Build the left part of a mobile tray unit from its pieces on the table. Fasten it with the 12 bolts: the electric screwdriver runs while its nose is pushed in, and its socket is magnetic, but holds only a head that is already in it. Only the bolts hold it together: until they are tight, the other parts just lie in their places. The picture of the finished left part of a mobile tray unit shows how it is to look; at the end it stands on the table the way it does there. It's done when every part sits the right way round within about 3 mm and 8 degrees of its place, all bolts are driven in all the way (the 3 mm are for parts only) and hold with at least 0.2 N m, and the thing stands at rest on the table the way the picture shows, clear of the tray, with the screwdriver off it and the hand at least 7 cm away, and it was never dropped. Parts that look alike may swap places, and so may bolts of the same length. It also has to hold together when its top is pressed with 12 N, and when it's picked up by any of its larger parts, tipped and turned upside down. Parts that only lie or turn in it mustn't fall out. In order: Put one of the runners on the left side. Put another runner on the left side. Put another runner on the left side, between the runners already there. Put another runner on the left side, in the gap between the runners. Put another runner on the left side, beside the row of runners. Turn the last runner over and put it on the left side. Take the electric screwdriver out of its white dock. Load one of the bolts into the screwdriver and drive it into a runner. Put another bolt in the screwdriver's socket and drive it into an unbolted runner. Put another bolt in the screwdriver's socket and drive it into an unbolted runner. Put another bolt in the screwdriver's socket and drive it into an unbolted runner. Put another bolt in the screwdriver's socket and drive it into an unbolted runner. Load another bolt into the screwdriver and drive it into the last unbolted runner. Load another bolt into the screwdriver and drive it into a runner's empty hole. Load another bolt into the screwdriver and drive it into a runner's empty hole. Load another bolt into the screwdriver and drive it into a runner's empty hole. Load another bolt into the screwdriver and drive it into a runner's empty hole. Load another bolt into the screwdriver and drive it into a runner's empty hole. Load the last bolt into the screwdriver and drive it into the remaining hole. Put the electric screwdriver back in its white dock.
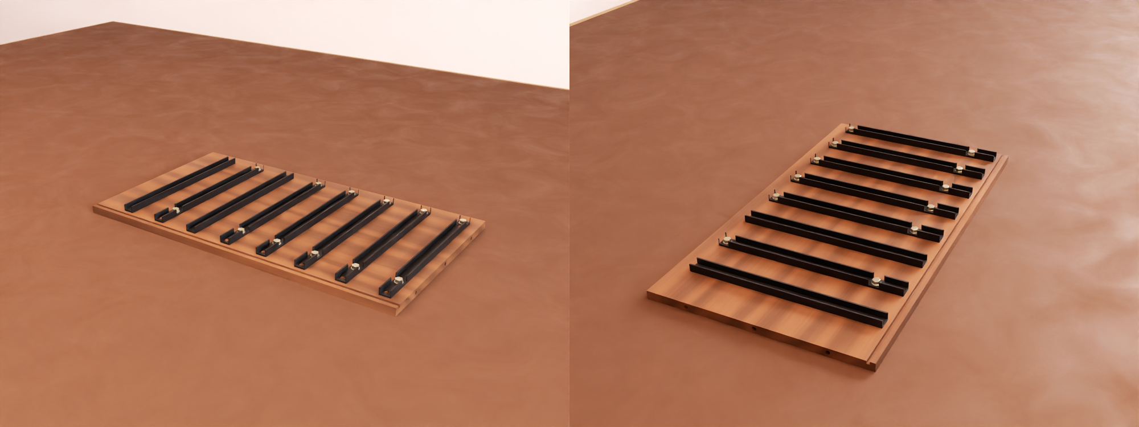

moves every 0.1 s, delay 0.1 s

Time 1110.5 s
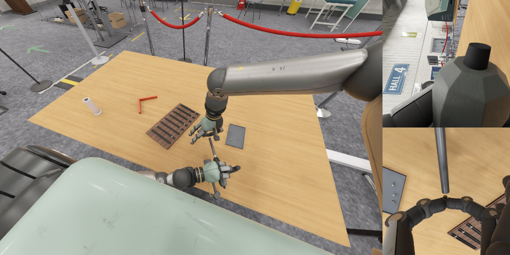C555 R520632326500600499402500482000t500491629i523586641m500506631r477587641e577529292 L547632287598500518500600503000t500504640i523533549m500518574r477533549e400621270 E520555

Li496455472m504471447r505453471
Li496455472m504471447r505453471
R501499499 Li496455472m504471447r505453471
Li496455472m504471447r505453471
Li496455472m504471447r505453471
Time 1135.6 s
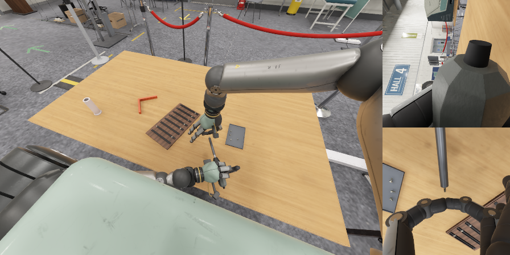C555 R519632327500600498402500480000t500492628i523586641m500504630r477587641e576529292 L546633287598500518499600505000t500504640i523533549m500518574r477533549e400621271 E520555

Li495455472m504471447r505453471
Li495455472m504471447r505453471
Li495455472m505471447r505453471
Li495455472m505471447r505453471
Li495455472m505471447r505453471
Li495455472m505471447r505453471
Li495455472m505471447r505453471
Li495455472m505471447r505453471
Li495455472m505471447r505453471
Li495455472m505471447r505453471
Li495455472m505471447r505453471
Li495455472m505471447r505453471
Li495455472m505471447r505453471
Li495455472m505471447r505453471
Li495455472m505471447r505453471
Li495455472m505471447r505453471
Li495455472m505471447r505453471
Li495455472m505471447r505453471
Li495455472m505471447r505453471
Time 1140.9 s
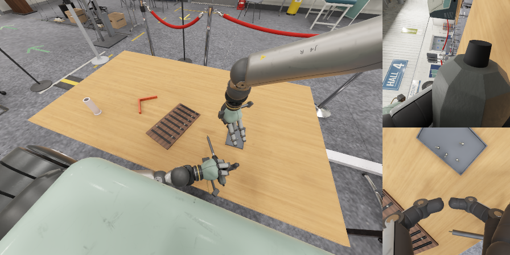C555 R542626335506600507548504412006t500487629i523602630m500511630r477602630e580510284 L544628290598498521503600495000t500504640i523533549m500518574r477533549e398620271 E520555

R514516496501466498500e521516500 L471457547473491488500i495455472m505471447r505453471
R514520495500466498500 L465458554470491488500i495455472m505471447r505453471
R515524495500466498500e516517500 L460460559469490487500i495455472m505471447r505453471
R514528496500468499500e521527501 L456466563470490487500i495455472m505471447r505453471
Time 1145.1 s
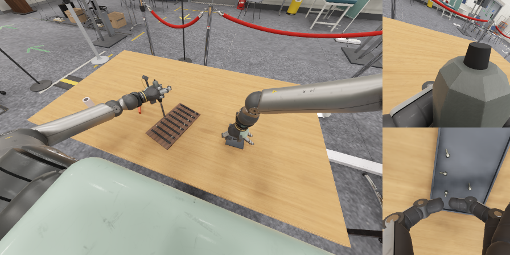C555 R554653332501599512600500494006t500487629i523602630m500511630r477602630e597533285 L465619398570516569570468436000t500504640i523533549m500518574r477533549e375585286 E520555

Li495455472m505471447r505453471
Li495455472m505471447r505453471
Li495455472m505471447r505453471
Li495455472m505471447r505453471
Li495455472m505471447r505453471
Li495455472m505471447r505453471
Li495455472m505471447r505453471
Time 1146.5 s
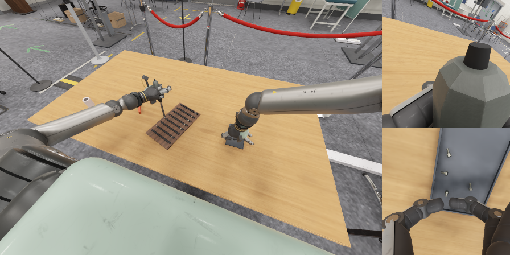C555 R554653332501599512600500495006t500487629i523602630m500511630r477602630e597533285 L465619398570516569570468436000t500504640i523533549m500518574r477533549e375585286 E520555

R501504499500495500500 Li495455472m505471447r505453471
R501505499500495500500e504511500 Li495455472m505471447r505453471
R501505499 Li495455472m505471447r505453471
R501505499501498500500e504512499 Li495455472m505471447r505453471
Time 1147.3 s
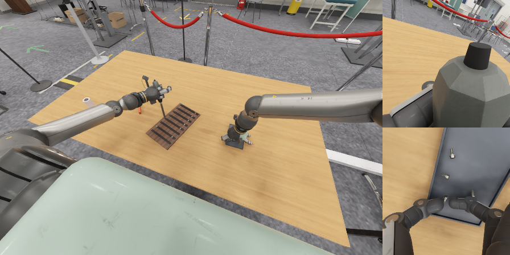C555 R554659332500599512600500504006t500487629i523602630m500511630r477602630e601543284 L465620398570516569570468436000t500504640i523533549m500518574r477533549e375586286 E520555

R500499499 L500498498i495455472m505471447r505453471
L500497499i495455472m505471447r505453471
R501499499 Li495455472m505471447r505453471
Li495455472m505471447r505453471
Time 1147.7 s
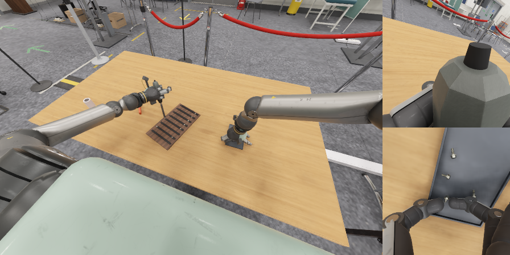C555 R554659332500599512600500504006t500488628i523602630m500511630r477602630e601543284 L465620398570516569570468436000t500504640i523533549m500518574r477533549e375585286 E520555

Li495455472m505471447r505453471
Li495455472m505471447r505453471
Li495455472m505471447r505453471
Li495455472m505471447r505453471
Li495455472m505471447r505453471
Li495455472m505471447r505453471
Li495455472m505471447r505453471
Li495455472m505471447r505453471
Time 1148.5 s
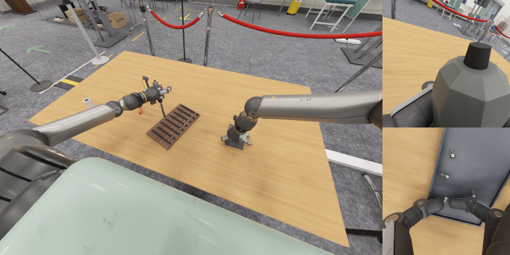C555 R554659332500599513600500504006t500488629i523602630m500511630r477602630e601543284 L465620398570516569570468436000t500504640i523533549m500518574r477533549e375585286 E520555

Li495455472m505471447r505453471
Li495455472m505471447r505453471
Li495455472m505471447r505453471
Li495455472m505471447r505453471
Li495455472m505471447r505453471
Li495455472m505471447r505453471
Li495455472m505471447r505453471
Li495455472m505471447r505453471
Li495455472m505471447r505453471
Li495455472m505471447r505453471
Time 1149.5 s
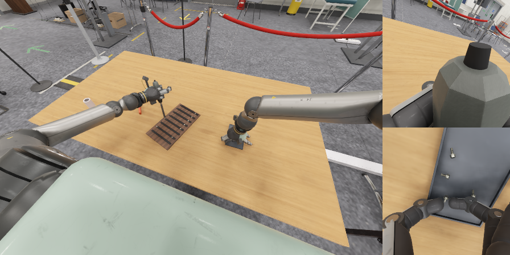C555 R554659332500599513600500504006t500488629i523602630m500511630r477602630e601543284 L465620398570516569570468436000t500504640i523533549m500518574r477533549e375585286 E520555

Li495455472m505471447r505453471
Li495455472m505471447r505453471
Li495455472m505471447r505453471
Li495455472m505471447r505453471
Li495455472m505471447r505453471
Li495455472m505471447r505453471
Li495455472m505471447r505453471
Li495455472m505471447r505453471
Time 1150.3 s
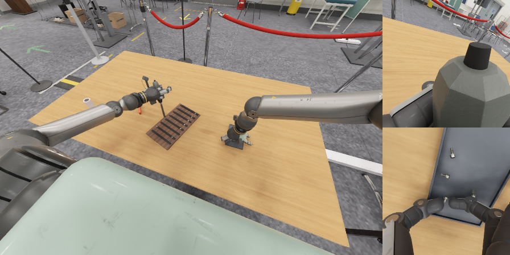C555 R554659332500599513600500504006t500488629i523602630m500511630r477602630e601543284 L465620398570516569570468436000t500504640i523533549m500518574r477533549e375585286 E520555

Li495455472m505471447r505453471
Li495455472m505471447r505453471
Li495455472m505471447r505453471
Li495455472m505471447r505453471
Li495455472m505471447r505453471
Li495455472m505471447r505453471
Li495455472m505471447r505453471
Li495455472m505471447r505453471
Li495455472m505471447r505453471
Li495455472m505471447r505453471
Li495455472m505471447r505453471
Li495455472m505471447r505453471
Li495455472m505471447r505453471
Li495455472m505471447r505453471
Li495455472m505471447r505453471
Li495455472m505471447r505453471
Li495455472m505471447r505453471
Li495455472m505471447r505453471
Li495455472m505471447r505453471
Li495455472m505471447r505453471
Li495455472m505471447r505453471
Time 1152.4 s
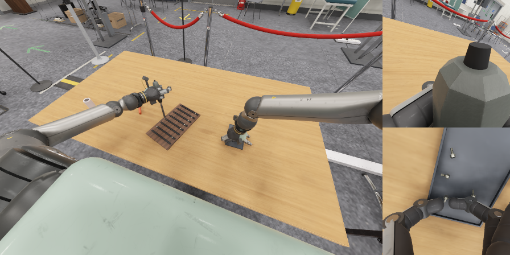C555 R554659332500599513600500504006t500488629i523602630m500511630r477602630e601543284 L465620398570516569570468436000t500504640i523533549m500518574r477533549e375585286 E520555

Li495455472m505471447r505453471
Li495455472m505471447r505453471
Li495455472m505471447r505453471
Li495455472m505471447r505453471
Li495455472m505471447r505453471
Li495455472m505471447r505453471
Li495455472m505471447r505453471
Li495455472m505471447r505453471
Li495455472m505471447r505453471
Li495455472m505471447r505453471
Li495455472m505471447r505453471
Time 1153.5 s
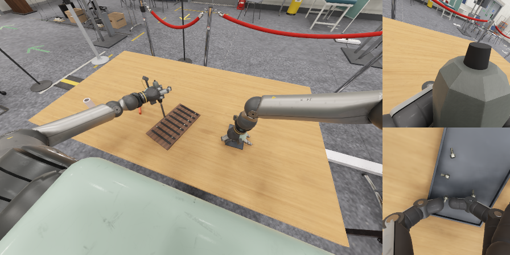C555 R554659332500599513600500504006t500488629i523602630m500511630r477602630e601543284 L465620398570516569570468436000t500504640i523533549m500518574r477533549e375585286 E520555

Li495455472m505471447r505453471
Li495455472m505471447r505453471
Li495455472m505471447r505453471
Li495455472m505471447r505453471
Li495455472m505471447r505453471
Li495455472m505471447r505453471
Li495455472m505471447r505453471
Li495455472m505471447r505453471
Li495455472m505471447r505453471
Li495455472m505471447r505453471
Li495455472m505471447r505453471
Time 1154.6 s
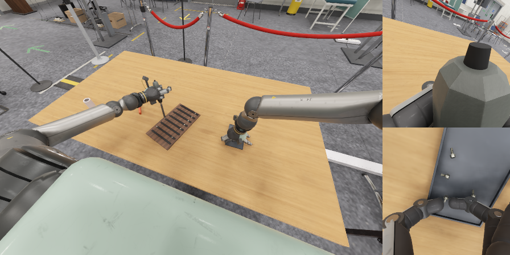C555 R554659332500599513600500504006t500488629i523602630m500511630r477602630e601543284 L465620398570516569570468436000t500504640i523533549m500518574r477533549e375585286 E520555

Li495455472m505471447r505453471
Li495455472m505471447r505453471
Li495455472m505471447r505453471
Li495455472m505471447r505453471
Li495455472m505471447r505453471
Li495455472m505471447r505453471
Li495455472m505471447r505453471
Li495455472m505471447r505453471
L501499499i495455472m505471447r505453471
L501501499i495455472m505471447r505453471
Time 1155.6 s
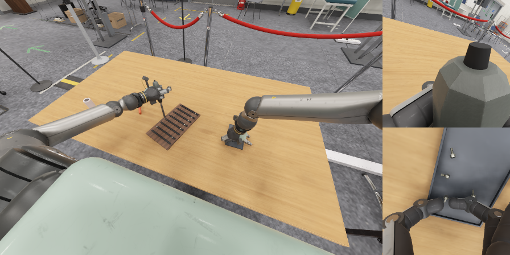C555 R554659332500599513600500504006t500488629i523602630m500511630r477602630e601543284 L465620398570516569570468436000t500504640i523533549m500518574r477533549e375585286 E520555

L501502499i495455472m505471447r505453471
L501503499i495455472m505471447r505453471
L502503499i495455472m505471447r505453471
L502503498i495455472m505471447r505453471
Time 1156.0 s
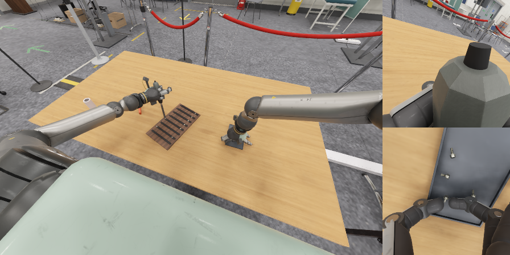C555 R554659332500599513600500504006t500487629i523602630m500511630r477602630e601543284 L465622399570516569570468436000t500504640i523533549m500518574r477533549e376586286 E520555

L501503498i495455472m505471447r505453471
L500498498i495455472m505471447r505453471
Li495455472m505471447r505453471
Li495455472m505471447r505453471
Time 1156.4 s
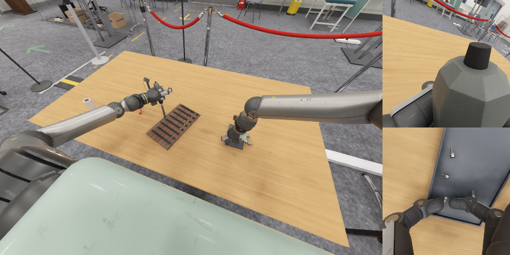C555 R554659332500599513600500504006t500487629i523602630m500511630r477602630e601543284 L466623399570517569570467436000t500504640i523533549m500518574r477533549e376587286 E520555

Li495455472m505471447r505453471
Li495455472m505471447r505453471
Li495455472m505471447r505453471
Li495455472m505471447r505453471
Li495455472m505471447r505453471
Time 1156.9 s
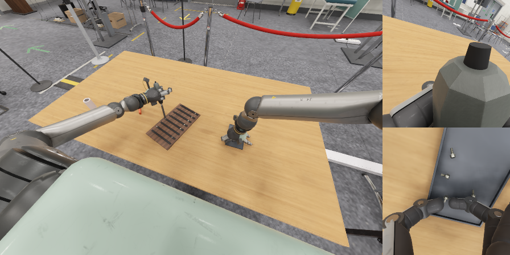C555 R554659332500599513600500504006t500487629i523602630m500511630r477602630e601543284 L465623399570516569570468436000t500504640i523533549m500518574r477533549e376587286 E520555

Li495455472m505471447r505453471
Li495455472m505471447r505453471
Li495455472m505471447r505453471
Li495455472m505471447r505453471
Li495455472m505471447r505453471
Li495455472m505471447r505453471
Li495455472m505471447r505453471
Li495455472m505471447r505453471
Li495455472m505471447r505453471
Li495455472m505471447r505453471
Li495455472m505471447r505453471
Li495455472m505471447r505453471
Li495455472m505471447r505453471
Li495455472m505471447r505453471
Li495455472m505471447r505453471
Li495455472m505471447r505453471
Li495455472m505471447r505453471
Li495455472m505471447r505453471
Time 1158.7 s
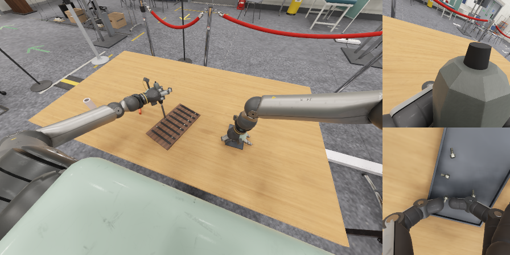C555 R554659332500599513600500504006t500487629i523602630m500511630r477602630e601543284 L465623399570516569570468436000t500504640i523533549m500518574r477533549e376587286 E520555

Li495455472m505471447r505453471
Li495455472m505471447r505453471
Li495455472m505471447r505453471
Li495455472m505471447r505453471
Li495455472m505471447r505453471
Li495455472m505471447r505453471
Li495455472m505471447r505453471
Li495455472m505471447r505453471
Li495455472m505471447r505453471
Li495455472m505471447r505453471
Li495455472m505471447r505453471
Li495455472m505471447r505453471
Li495455472m505471447r505453471
Li495455472m505471447r505453471
Li495455472m505471447r505453471
Li495455472m505471447r505453471
Li495455472m505471447r505453471
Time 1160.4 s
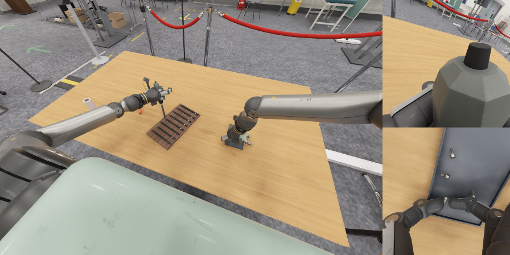C555 R554659332500599513600500504006t500487629i523602630m500511630r477602630e601543284 L465623399570516569570468436000t500504640i523533549m500518574r477533549e376587286 E520555

Li495455472m505471447r505453471
Li495455472m505471447r505453471
Li495455472m505471447r505453471
Li495455472m505471447r505453471
Li495455472m505471447r505453471
Li495455472m505471447r505453471
Li495455472m505471447r505453471
Li495455472m505471447r505453471
Li495455472m505471447r505453471
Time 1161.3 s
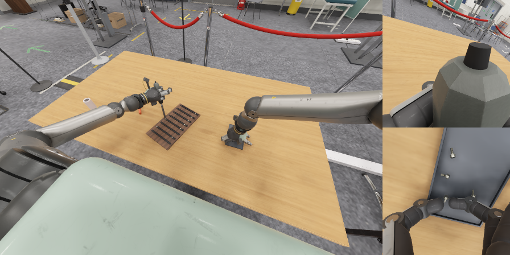C555 R554659332500599513600500504006t500487629i523602630m500511630r477602630e601543284 L465623399570516569570468436000t500504640i523533549m500518574r477533549e376587286 E520555

Li495455472m505471447r505453471
Li495455472m505471447r505453471
Li495455472m505471447r505453471
Li495455472m505471447r505453471
Li495455472m505471447r505453471
Li495455472m505471447r505453471
Li495455472m505471447r505453471
Li495455472m505471447r505453471
Li495455472m505471447r505453471
Li495455472m505471447r505453471
Li495455472m505471447r505453471
Li495455472m505471447r505453471
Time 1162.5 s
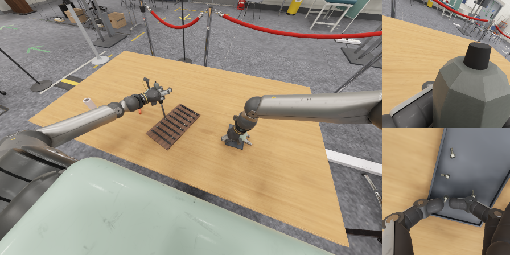C555 R554659332500599513600500504006t500487629i523602630m500511630r477602630e601543284 L465623399570516569570468436000t500504640i523533549m500518574r477533549e376587286 E520555

Li495455472m505471447r505453471
Li495455472m505471447r505453471
Li495455472m505471447r505453471
Li495455472m505471447r505453471
Li495455472m505471447r505453471
Li495455472m505471447r505453471
Li495455472m505471447r505453471
Li495455472m505471447r505453471
Li495455472m505471447r505453471
Li495455472m505471447r505453471
Li495455472m505471447r505453471
Li495455472m505471447r505453471
Li495455472m505471447r505453471
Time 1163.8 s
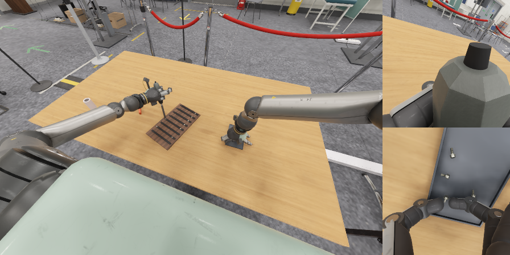C555 R554659332500599513600500504006t500487629i523602630m500511630r477602630e601543284 L465623399570516569570468436000t500504640i523533549m500518574r477533549e376587286 E520555

Li495455472m505471447r505453471
Li495455472m505471447r505453471
Li495455472m505471447r505453471
Li495455472m505471447r505453471
Li495455472m505471447r505453471
Li495455472m505471447r505453471
Li495455472m505471447r505453471
Li495455472m505471447r505453471
Li495455472m505471447r505453471
Li495455472m505471447r505453471
Li495455472m505471447r505453471
Li495455472m505471447r505453471
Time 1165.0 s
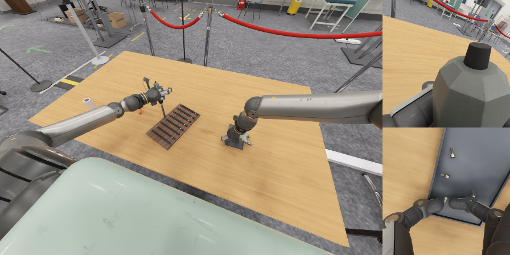C555 R554659332500599513600500504006t500487629i523602630m500511630r477602630e601543284 L465623399570516569570468436000t500504640i523533549m500518574r477533549e376587286 E520555

Li495455472m505471447r505453471
Li495455472m505471447r505453471
L501499499i495455472m505471447r505453471
Li495455472m505471447r505453471
L500499500i495455472m505471447r505453471
L499499501i495455472m505471447r505453471
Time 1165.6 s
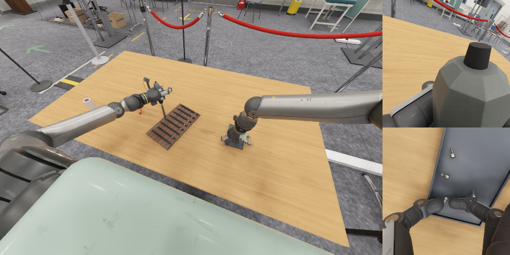C555 R554659332500599513600500504006t500487629i523602630m500511630r477602630e601543284 L466623399570516569570468436000t500504640i523533549m500518574r477533549e376587286 E520555

L500499501i495455472m505471447r505453471
L500498500i495455472m505471447r505453471
L500498500i495455472m505471447r505453471e503506500
L503494494505500502500i495455472m505471447r505453471
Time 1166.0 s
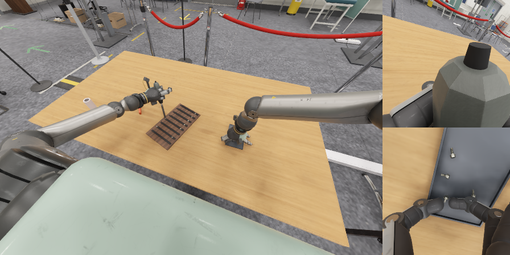C555 R554659332500599513600500504006t500487629i523602630m500511630r477602630e601543284 L465623400570517569570468436000t500504640i523533549m500518574r477533549e376587287 E520555

L506490484511500504500i495455472m505471447r505453471e498506490
L507489479515500506500i495455472m505471447r505453471
L508490477515500506500i495455472m505471447r505453471
L509491478515500506500i495455472m505471447r505453471
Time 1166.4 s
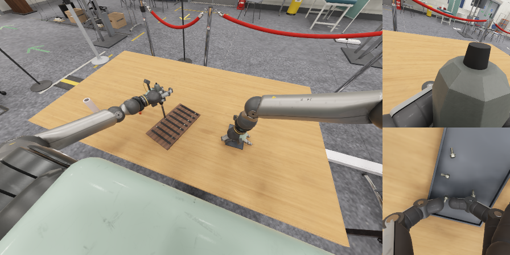C555 R554659332500599513600500504006t500487629i523602630m500511630r477602630e601543284 L468619394570510571572483432000t500504640i523533549m500518574r477533549e375589283 E520555

L509493478515500506500i495455472m505471447r505453471
L507495483511500504500i495455472m505471447r505453471
L503498492i495455472m505471447r505453471
Li495455472m505471447r505453471
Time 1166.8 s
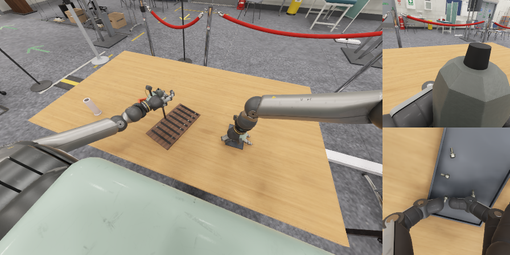C555 R554659332500599513600500504006t500487629i523602630m500511630r477602630e601543284 L470617386569501572572500431000t500504640i523533549m500518574r477533549e374590279 E520555

L501499499i495455472m505471447r505453471
Li495455472m505471447r505453471
Li495455472m505471447r505453471
Li495455472m505471447r505453471
Li495455472m505471447r505453471
Li495455472m505471447r505453471
L501500499i495455472m505471447r505453471
L500502499i495455472m505471447r505453471
L500505498i495455472m505471447r505453471
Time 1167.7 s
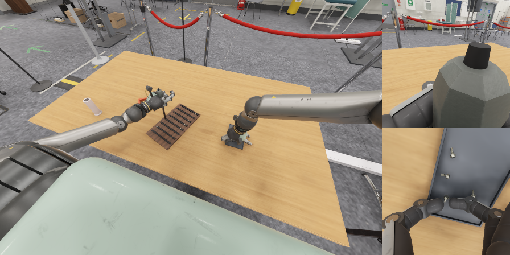C555 R554659332500599513600500504006t500487629i523602630m500511630r477602630e601543284 L471617386569501572572500431000t500504640i523533549m500518574r477533549e374590279 E520555

L500508499i495455472m505471447r505453471
L500510499i495455472m505471447r505453471
L500511498i495455472m505471447r505453471
L500512498i495455472m505471447r505453471
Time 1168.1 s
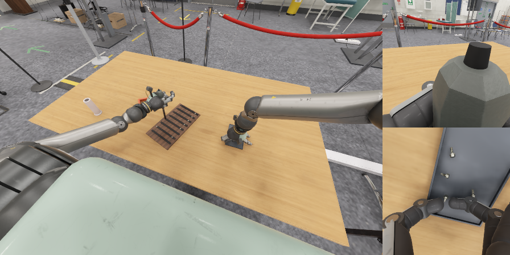C555 R554659333500599513600500504006t500487629i523602630m500511630r477602630e601543285 L470619387569502572572500431000t500504640i523533549m500518574r477533549e374591279 E520555

L500513499i495455472m505471447r505453471
L500513498i495455472m505471447r505453471
Li495455472m505471447r505453471
Li495455472m505471447r505453471
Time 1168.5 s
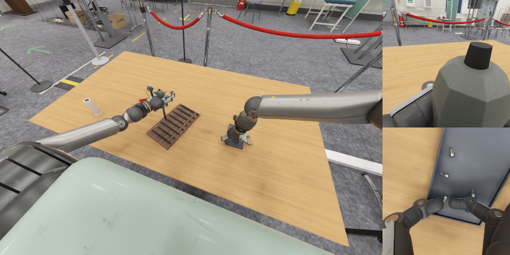C555 R554659333500599513600500504006t500487629i523602630m500511630r477602630e601543285 L471619387569504572572501431000t500504640i523533549m500518574r477533549e374591280 E520555

L499512497i495455472m505471447r505453471
Li495455472m505471447r505453471
Li495455472m505471447r505453471
Li495455472m505471447r505453471
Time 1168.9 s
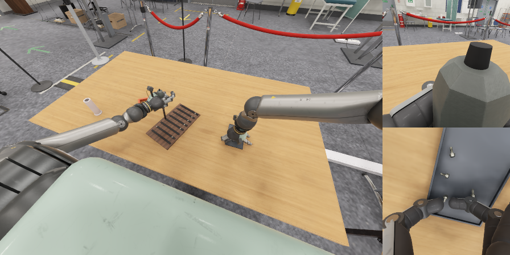C555 R554659333500599513600500504006t500487629i523602630m500511630r477602630e601543285 L471619387569504572572501431000t500504640i523533549m500518574r477533549e374591280 E520555

Li495455472m505471447r505453471
Li495455472m505471447r505453471
Li495455472m505471447r505453471
Li495455472m505471447r505453471
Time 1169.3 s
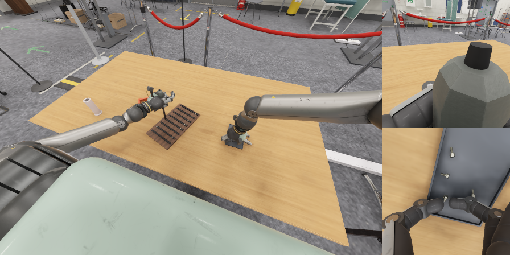C555 R554659333500599513600500504006t500487629i523602630m500511630r477602630e601543285 L471619387569504572572501431000t500504640i523533549m500518574r477533549e375591280 E520555

Li495455472m505471447r505453471
Li495455472m505471447r505453471
Li495455472m505471447r505453471
Li495455472m505471447r505453471
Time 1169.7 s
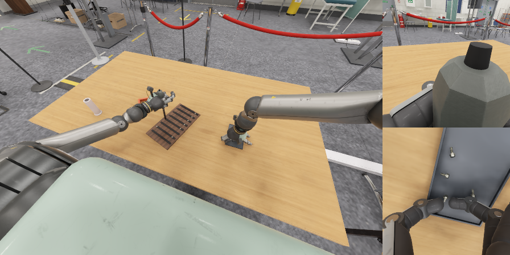C555 R554659333500599513600500504006t500487629i523602630m500511630r477602630e601543285 L471620387569504572572501431000t500504640i523533549m500518574r477533549e375591280 E520555

Li495455472m505471447r505453471
Li495455472m505471447r505453471
Li495455472m505471447r505453471
Li495455472m505471447r505453471
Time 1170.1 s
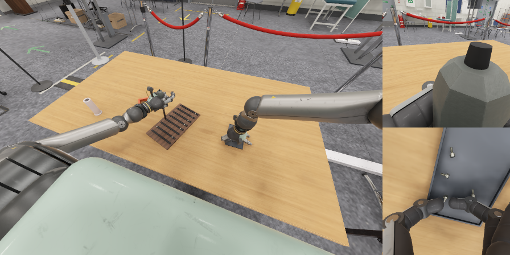C555 R554659333500599513600500504006t500487629i523602630m500511630r477602630e601543285 L471620387569503572572501431000t500504640i523533549m500518574r477533549e375591280 E520555

Li495455472m505471447r505453471
Li495455472m505471447r505453471
Li495455472m505471447r505453471
Li495455472m505471447r505453471
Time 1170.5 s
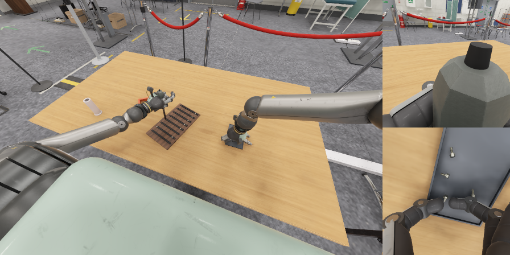C555 R554659333500599513600500504006t500487629i523602630m500511630r477602630e601543285 L471620387569503572572501431000t500504640i523533549m500518574r477533549e375591280 E520555

Li495455472m505471447r505453471
Li495455472m505471447r505453471
Li495455472m505471447r505453471
Li495455472m505471447r505453471
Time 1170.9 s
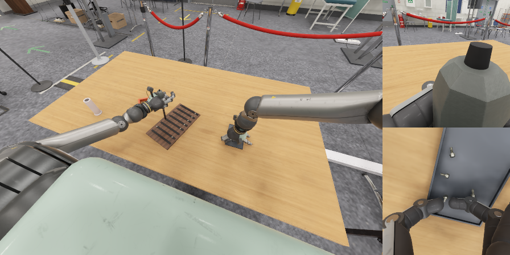C555 R554659333500599513600500504006t500487629i523602630m500511630r477602630e601543285 L471620387569503572572501431000t500504640i523533549m500518574r477533549e375591280 E520555

Li495455472m505471447r505453471
Li495455472m505471447r505453471
Li495455472m505471447r505453471
Li495455472m505471447r505453471
Li495455472m505471447r505453471
Li495455472m505471447r505453471
Li495455472m505471447r505453471
Li495455472m505471447r505453471
Li495455472m505471447r505453471
Li495455472m505471447r505453471
Li495455472m505471447r505453471
Li495455472m505471447r505453471
Li495455472m505471447r505453471
Li495455472m505471447r505453471
Rt500503500m500498500 L500508497i495455472m505471447r505453471
R500501499t500505500m500496500 L500502496502500499500i495455472m505471447r505453471
R500502499t500505500m500496500 L503498494504500501500i495455472m505471447r505453471
Rt500504500m500495500 L508498490508500505500i495455472m505471447r505453471
Rt500499500m500499500 L513501486510500508500i495455472m505471447r505453471
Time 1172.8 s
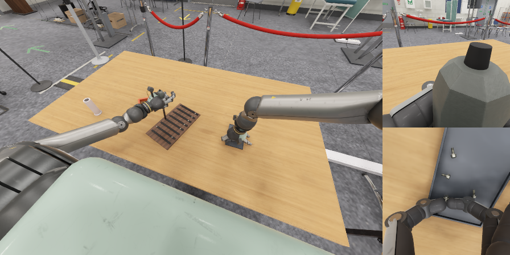C555 R554659332500599513600500504000t500491628i523602630m500508630r477602630e601543285 L472619386569503572572505431000t500504640i523533549m500518574r477533549e374591279 E520555

Rt500501499i500499500m500497498r500499500 L516504483512500511500i495455472m505471447r505453471
Rt500502498i500496504m500495497r500496504 L519505482513500513500i495455472m505471447r505453471e505507500
Rt500503499i500494505r500494505 L519507482513500513500i495455472m505471447r505453471
R500499499i500494504r500494505 L519508482513501513500i495455472m505471447r505453471
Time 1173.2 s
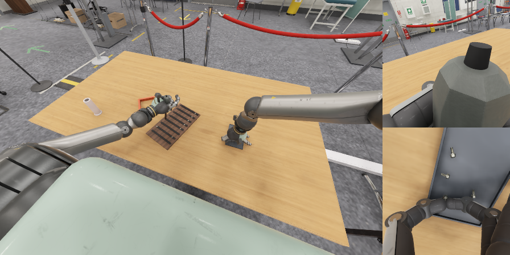C555 R554659332500599513600500504000t500491628i523598633m500506630r477600632e601543285 L479620379569503573569529434000t500504640i523533549m500518574r477533549e375592279 E520555

R500493499i500495504r500493506 L517510484512501512500i495455472m505471447r505453471
R499486499i500494504 L514510486511500511500i495455472m505471447r505453471
R500483499i500494504r500495503 L511508488509500509500i495455472m505471447r505453471
R501486499i500497502 L508506491507500506500i495455472m505471447r505453471
